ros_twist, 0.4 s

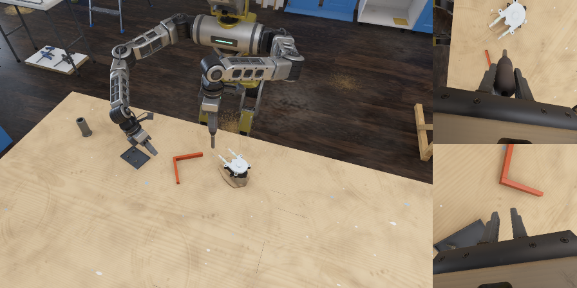R 557 -161 81, 0 48 -88, 48 77 42, 22. L 523 95 310, 1 0 -100, 99 16 1, 32. Base. Camera 1172 332 1002, -61 -21 -76, -32 95 -1

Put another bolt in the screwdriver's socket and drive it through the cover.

right_twist: {linear: {x: 0.013, y: -0.098, z: -0.018}, angular: {x: -0.41, y: 0.43, z: -1.02}}
right_gripper: {position: 0.022}
left_twist: {linear: {x: 0.000, y: 0.000, z: 0.000}, angular: {x: 0.00, y: 0.00, z: 0.00}}
left_gripper: {position: 0.022}
cmd_vel: {linear: {x: 0.000, y: 0.000}, angular: {z: 0.000}}
